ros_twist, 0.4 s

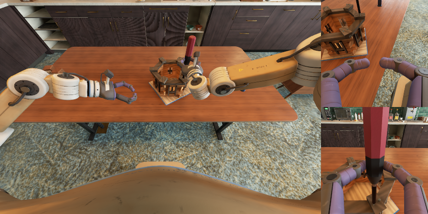R 605 -139 314, 99 1 -14, 0 -100 -3, 23, tips 0 -20 146, 0 20 146. L 422 113 268, 36 -79 -50, -91 -41 0, 15, tips 0 16 130, 0 -15 130. Base. Head 0 55. Camera 92 1 629, 57 0 -82, 0 -100 0

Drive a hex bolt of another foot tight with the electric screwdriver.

right_twist: {linear: {x: -0.002, y: 0.003, z: -0.004}, angular: {x: 0.00, y: 0.00, z: 0.00}}
right_gripper: {position: 0.008}
right_thumb: {thumb_x: 0.000, thumb_y: 0.000, thumb_z: 0.000}
right_index: {index_x: 0.000, index_y: 0.000, index_z: 0.000}
left_twist: {linear: {x: 0.000, y: 0.000, z: 0.000}, angular: {x: 0.00, y: 0.00, z: 0.00}}
left_gripper: {position: 0.015}
left_thumb: {thumb_x: 0.000, thumb_y: 0.000, thumb_z: 0.000}
left_index: {index_x: 0.000, index_y: 0.000, index_z: 0.000}
cmd_vel: {linear: {x: 0.000, y: 0.000}, angular: {z: 0.000}}
head: {pan: 0.00, tilt: 0.00}
